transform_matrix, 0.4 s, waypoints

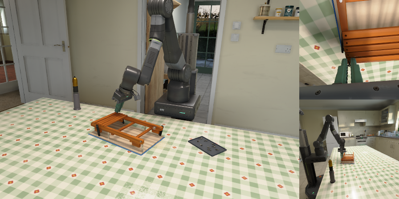R 420 -248 87, -10 -39 -91, 97 -23 0, 6. Base. Camera 1383 274 504, -90 -32 -31, -34 94 3
matrix: 0.211 0.972 -0.098 0.420 0.889 -0.233 -0.395 -0.248 -0.407 -0.004 -0.913 0.087; gripper: 0.006
base: 0.000 0.000 0.000

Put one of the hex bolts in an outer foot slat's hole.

matrix: 0.213 0.972 -0.098 0.420 0.889 -0.234 -0.394 -0.248 -0.406 -0.003 -0.914 0.084; gripper: 0.000
